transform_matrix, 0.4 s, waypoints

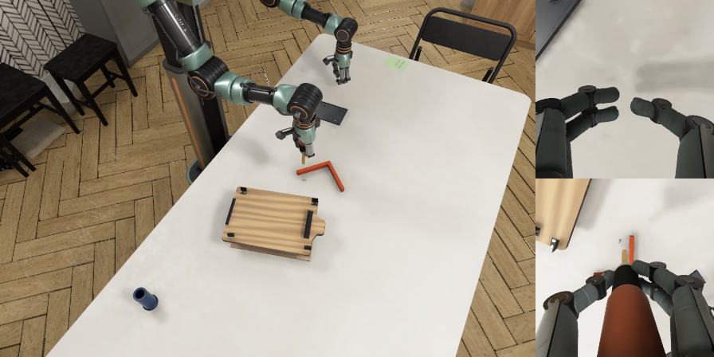R 530 -218 227, -7 16 -98, -78 61 15, 18, tips 0 -18 145, 12 16 146, -12 18 146. L 426 313 49, -1 0 -100, -75 67 1, 11, tips 0 15 130, 12 -14 131, -12 -14 131. Base. Camera 828 -842 1088, -32 45 -83, 86 52 -5
right matrix: -0.622 -0.780 -0.068 0.530 -0.778 0.607 0.161 -0.218 -0.084 0.153 -0.985 0.227; gripper: 0.018; thumb: 0.000 -0.018 0.145; index: 0.012 0.016 0.146; middle: -0.012 0.018 0.146
left matrix: -0.665 -0.747 -0.005 0.426 -0.747 0.665 0.004 0.313 0.000 0.006 -1.000 0.049; gripper: 0.011; thumb: 0.000 0.015 0.130; index: 0.012 -0.014 0.131; middle: -0.012 -0.014 0.131
base: 0.000 0.000 0.000

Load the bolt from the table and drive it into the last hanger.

right matrix: -0.624 -0.778 -0.077 0.530 -0.778 0.608 0.162 -0.215 -0.079 0.161 -0.984 0.217; gripper: 0.004; thumb: 0.000 0.013 0.129; index: 0.012 -0.005 0.136; middle: -0.012 -0.010 0.132
left thumb: 0.000 0.014 0.130
